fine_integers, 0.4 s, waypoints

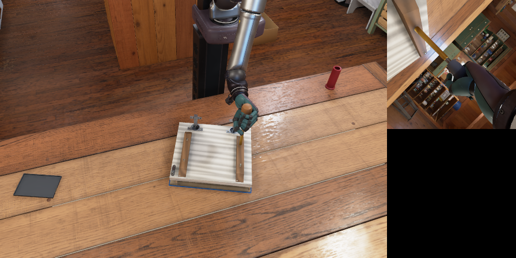R 657 -171 213, 70 -71 -9, 67 69 -28, 0, tips 35 62 104, 20 36 69, 6 35 71, -9 29 72, -21 28 71. Base. Camera 1365 -565 1087, -64 21 -74, 30 95 1
65707,-17119,21271,4349,16707,-8072,0,3504,6203,10374,1993,3611,6950,576,3466,7104,-882,2908,7161,-2125,2770,7103,0,0,0

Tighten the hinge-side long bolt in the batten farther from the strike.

65590,-17117,21313,4343,16593,-8164,0,3477,6409,10235,2053,4503,5939,435,4367,5214,-1008,4095,4599,-2317,3779,4504,-3,3,2
